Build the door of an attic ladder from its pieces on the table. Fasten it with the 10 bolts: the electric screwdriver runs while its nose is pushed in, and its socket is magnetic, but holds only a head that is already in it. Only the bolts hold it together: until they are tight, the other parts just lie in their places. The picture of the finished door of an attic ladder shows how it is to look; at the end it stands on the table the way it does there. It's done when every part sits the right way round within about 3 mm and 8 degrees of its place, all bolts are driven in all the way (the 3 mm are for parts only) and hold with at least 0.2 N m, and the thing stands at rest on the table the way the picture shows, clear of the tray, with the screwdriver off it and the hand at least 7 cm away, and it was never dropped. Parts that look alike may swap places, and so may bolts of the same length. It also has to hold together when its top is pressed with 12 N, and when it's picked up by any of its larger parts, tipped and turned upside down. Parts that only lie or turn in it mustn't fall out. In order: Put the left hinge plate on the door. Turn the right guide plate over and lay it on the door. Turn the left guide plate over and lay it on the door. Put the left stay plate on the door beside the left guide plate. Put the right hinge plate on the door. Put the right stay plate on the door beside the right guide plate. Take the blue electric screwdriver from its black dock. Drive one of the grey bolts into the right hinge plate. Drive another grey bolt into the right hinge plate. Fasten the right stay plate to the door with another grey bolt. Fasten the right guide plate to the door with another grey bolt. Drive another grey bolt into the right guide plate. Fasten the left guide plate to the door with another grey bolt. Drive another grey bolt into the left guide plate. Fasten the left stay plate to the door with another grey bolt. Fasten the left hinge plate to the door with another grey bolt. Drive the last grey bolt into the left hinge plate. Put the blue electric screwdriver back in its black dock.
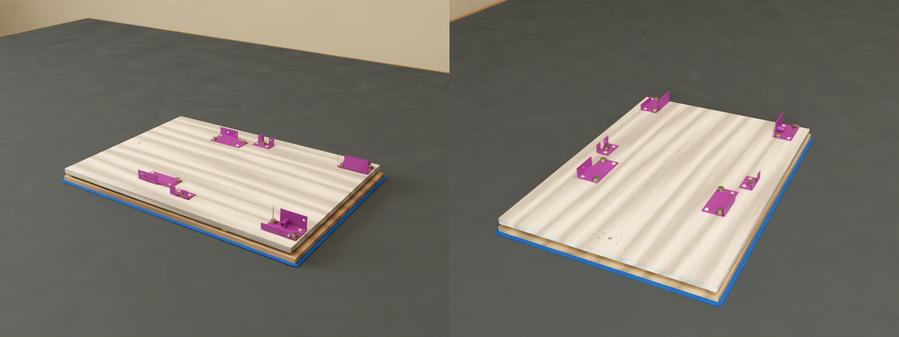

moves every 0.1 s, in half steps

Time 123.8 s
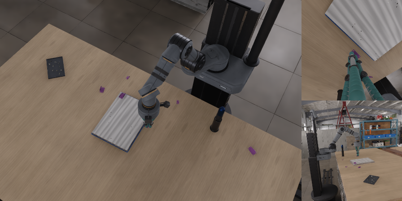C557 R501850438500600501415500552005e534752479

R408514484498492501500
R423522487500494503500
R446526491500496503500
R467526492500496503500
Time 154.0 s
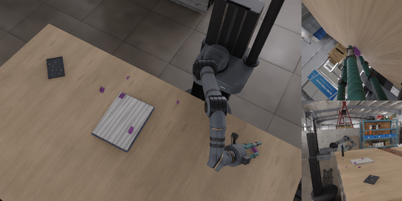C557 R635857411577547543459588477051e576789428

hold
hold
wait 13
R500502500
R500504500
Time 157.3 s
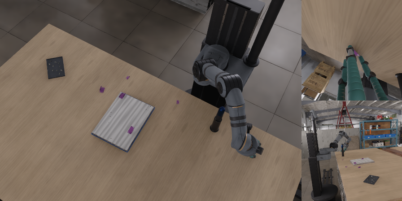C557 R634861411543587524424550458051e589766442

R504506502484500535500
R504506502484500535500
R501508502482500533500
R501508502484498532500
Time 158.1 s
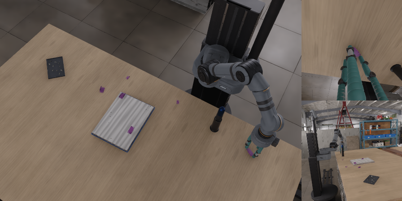C557 R635863411502600502412503452051e607758452

R500502500500500503509
R500500500500500500500
hold
R500500500
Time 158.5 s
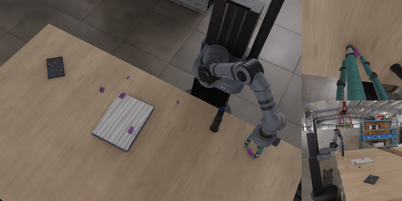C557 R635863411499600500412500452060e608758452

hold
hold
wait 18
R500498500
R500494500
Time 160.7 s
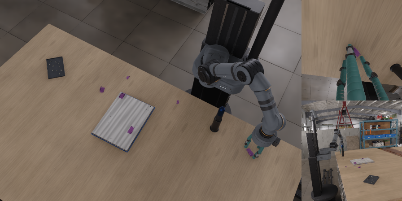C557 R635863411499600500412500452060e608758452

R500490500
R500484500
R496482498
R490482490500500500466
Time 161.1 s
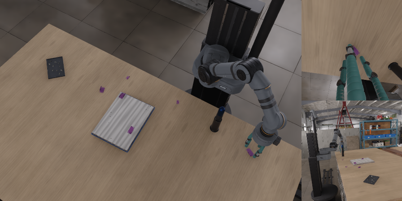C557 R635860411499600500412500452060e607757453

R484488485500502500500
R480498480
R480506480
R482508483497502500500
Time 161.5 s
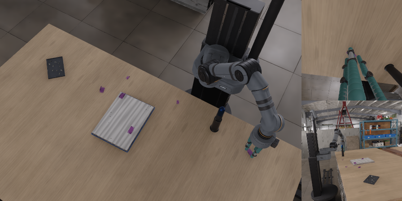C557 R631859407500600500412500453032e605757452

R490508490
R496504498500500500500
hold
hold
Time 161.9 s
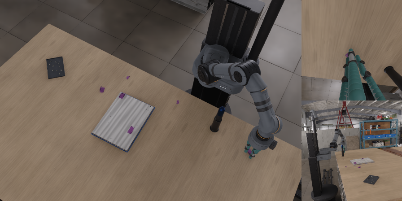C557 R630860406500600500412500453026e604758451

hold
hold
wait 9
R500506500
R500510500
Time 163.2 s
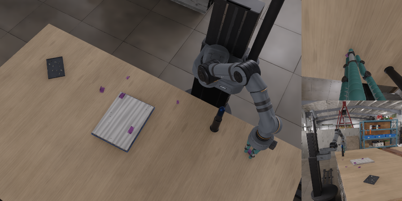C557 R630860406500600500412500453026e604758451

R500512500
R500510500
R500508500
R500504500500500500481
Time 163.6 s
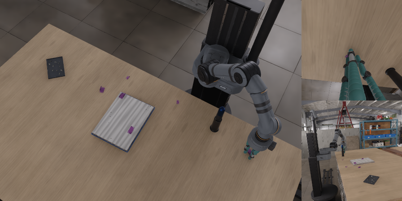C557 R630863406500600500412500453026e605759450

R500502500
hold
hold
hold
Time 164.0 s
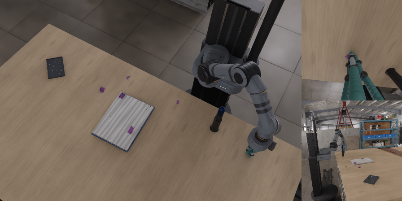C557 R630863406500600500412500453006e605759450

hold
R500502500500500500497
hold
hold
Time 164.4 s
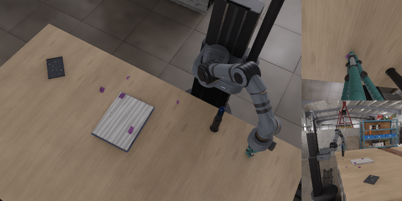C557 R630863406500600500412500453005e605759450

hold
hold
hold
hold
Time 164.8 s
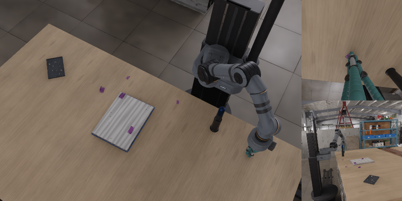C557 R630863406500600500412500453005e605759450

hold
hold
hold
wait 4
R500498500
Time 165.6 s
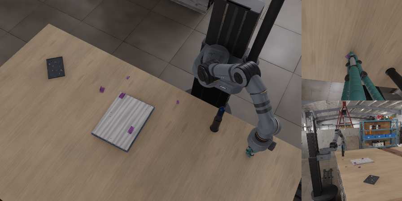C557 R630863406500600500412500453005e605759450

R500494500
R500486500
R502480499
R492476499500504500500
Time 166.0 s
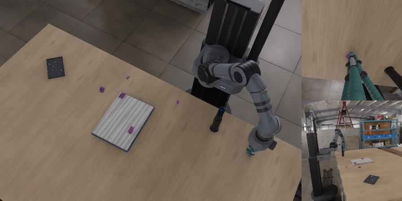C557 R630860406500600500412500453004e604758451

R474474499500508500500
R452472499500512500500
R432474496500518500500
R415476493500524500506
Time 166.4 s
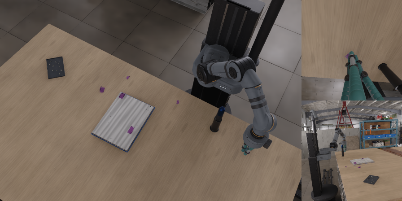C557 R620854405500600499408500462007e598754454

R405476493500526500500
R402476493500528500500
R404478495501528502500
R402478496501528502500
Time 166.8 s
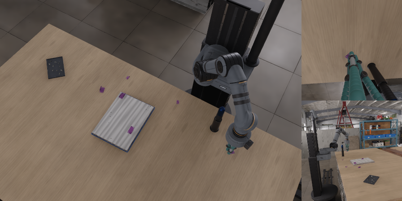C557 R599849404500600500402500482006e585751457

R400478497501526502500
R401484504500524500500
R403490510500520500500
R404496519501516502500e444496522
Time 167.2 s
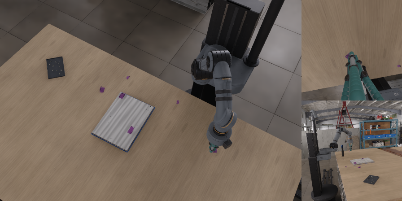C557 R580846404500600500400500499005e574750460

R406500528501512502500
R406504535500510500500
R406506535500510500500
R406504535501510502500
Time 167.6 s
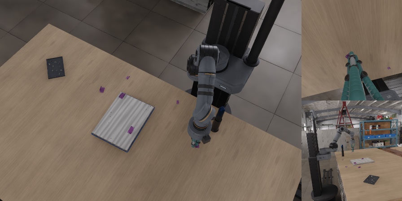C557 R556846412500600500400500509005e562749466

R405504536501510502500
R406504535500510500500
R406504535500510500500
R406506535501510502500
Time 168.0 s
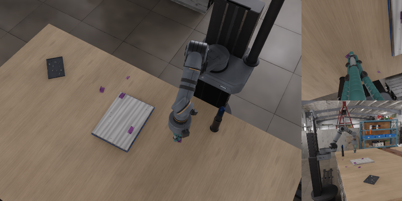C557 R535847419500600500401500516005e551749471

R405506536500510503500
R405504536500510503500
R405504536500510500500
R404504535500510500500
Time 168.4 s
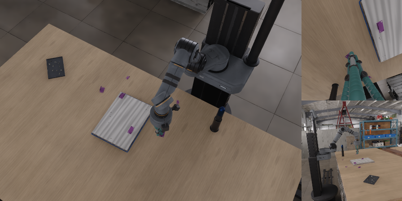C557 R515848428500600500403500524005e541751475

R404506535501510502500
R406506535500510503500
R405508533498510501500
R405506536500510500500
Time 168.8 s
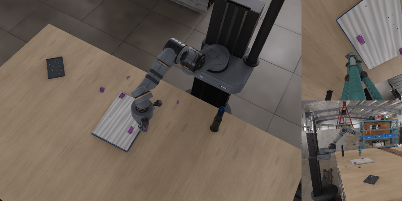C557 R493849435500600500405500531005e529755477

R405506536501510502500
R406506535500510503500
R408506537500510503500
R405506536500510503500
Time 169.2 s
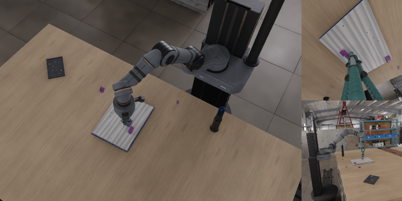C557 R473851443500600501408500539005e517763479

R405506533498510501500
R413508530498510501500
R420512527501508502500
R440518520501506502500
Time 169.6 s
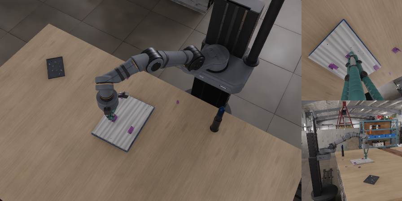C557 R453852451500600501411500545005e503778481

R461526512500504503500
R479522506500502503500
R491516502
R499510498
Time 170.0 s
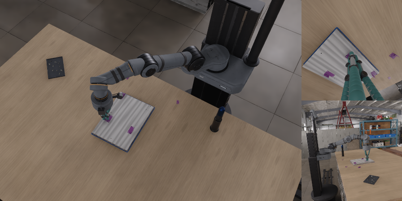C557 R448857452499600500412499547005e500785481

hold
hold
hold
hold
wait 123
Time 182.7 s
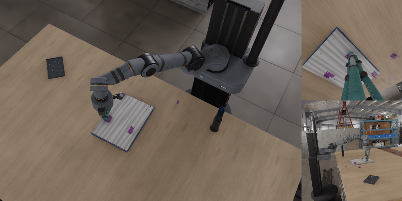C557 R448858452499600500412499547005e500784481

R498502501500500497500
R498502501502500496500
R500504500502500496500
R503506500503500498500e494548485
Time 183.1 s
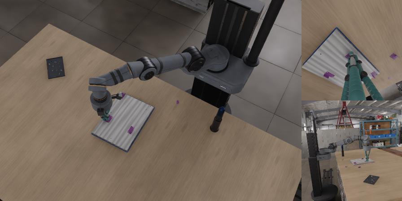C557 R448858452501600501412501547005e498790480

R503506500e496544485
R502506499502502499500
R501504502
hold
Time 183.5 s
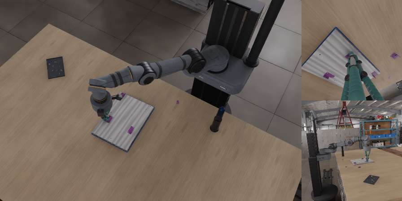C557 R448859453502600502412501548005e498797478

R500504500
hold
hold
hold
hold
hold
hold
R501504502
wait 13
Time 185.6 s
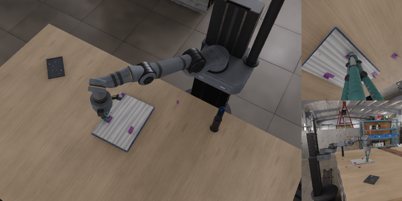C557 R448859453502600502412501548005e497797478

hold
hold
hold
hold
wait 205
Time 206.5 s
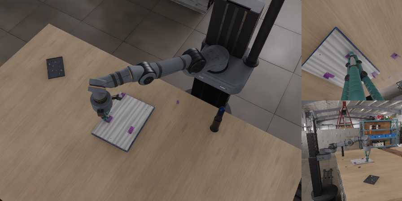C557 R448859453502600502412501548005e497797478

R501504502500500500514
R501504502500500500507
hold
hold
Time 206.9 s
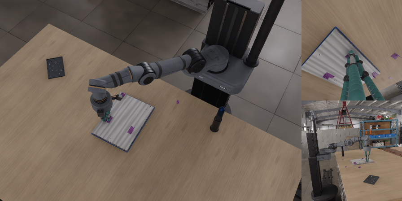C557 R448860453502600502412501548013e497797478

R500498500
R499496498
R497494500498500501500e506480501
R498488501497500502500e512454503
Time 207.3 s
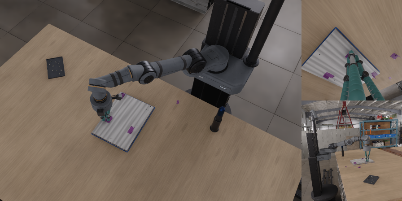C557 R448859453502600501412501548013e498795478

R503480500498500504500
R506474505498500504500e523436508
R511470514498500504513
R517472532
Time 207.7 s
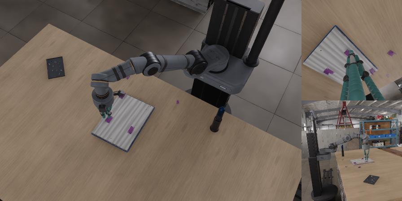C557 R449854454499600500412499548015e503781480

R524476549
R527482570500502500500
R529488586
R531492594500502497500
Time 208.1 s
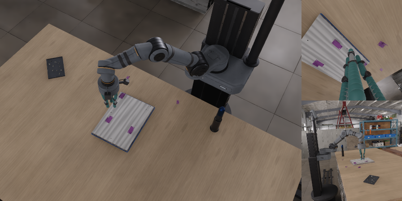C557 R455850469498600499413499549026e511766488

R532496596502502496500
R530498597
R532502596502504499500
R533508595
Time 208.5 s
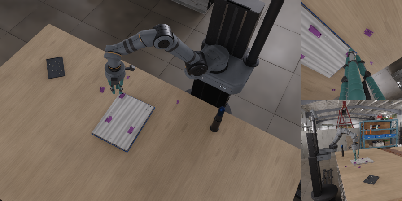C557 R462850492498600499414499551026e517756499

R535514594
R533516595502502496500
R534516592
R533520585502502499500
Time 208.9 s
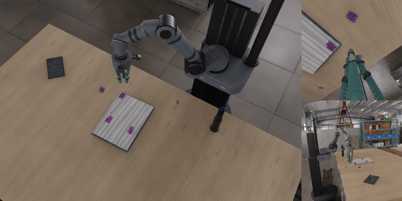C557 R470853513499600500414500551026e521752509

R529522573502502499500
R519524553502502499500
R514526535502502499500
R508522517
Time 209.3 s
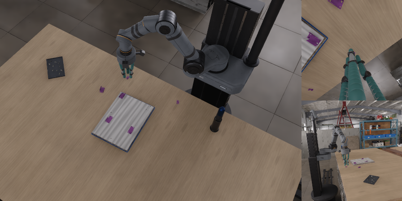C557 R474858523500600500415500553026e522751515

R502514506
R500508500
hold
hold
hold
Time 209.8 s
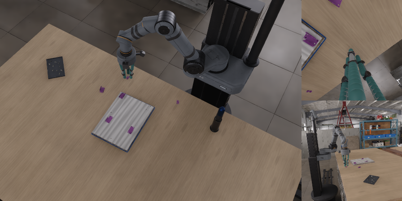C557 R474860523500600500415500553026e521752515

hold
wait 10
R500506500
R500510500
R502512499
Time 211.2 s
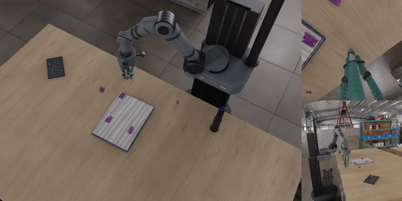C557 R474862523500600500415500553026e521752515

R500510497
R499508498
R500504500500498500480
hold
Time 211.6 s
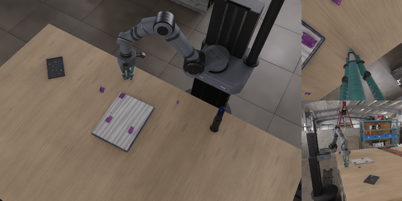C557 R474863523500600500415500552021e520753515

R498502501
R498502501
hold
hold
hold
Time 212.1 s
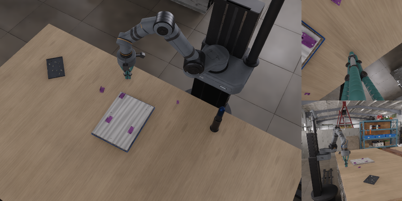C557 R474863523500600500415500552005e520753516

R500500500500500500497
hold
hold
hold
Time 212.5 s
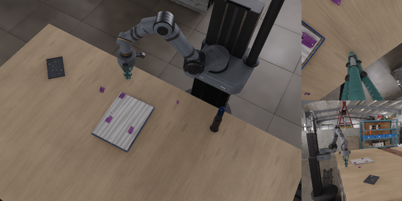C557 R474863523500600500415500552004e520753516

hold
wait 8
R500498500
R500494500
R500486500
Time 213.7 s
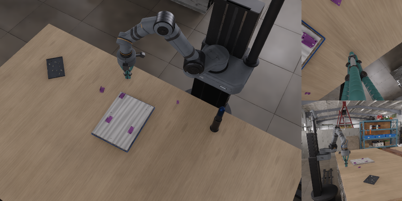C557 R474862523500600500415500552004e520753516

R500480500500502500500
R499476496500506500500
R497476490500514500500
R496480481500526500500
